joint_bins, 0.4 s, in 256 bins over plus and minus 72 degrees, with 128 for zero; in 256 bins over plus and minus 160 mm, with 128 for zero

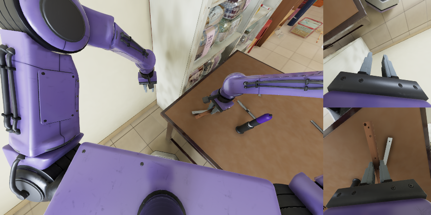R joints 141 32 25 120 -44 -55 120, 432 -205 114, 0 1 -100, 82 57 1, 18. L joints 139 -2 12 100 2 -46 46, 507 162 109, 0 1 -100, -27 96 1, 30. Torso joints 702. Base. Camera 114 11 639, 47 9 -88, 19 -98 0

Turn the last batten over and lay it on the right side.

122 122 135 122 131 127 125 1 131 132 123 134 128 131 127 80 128 128 128 115
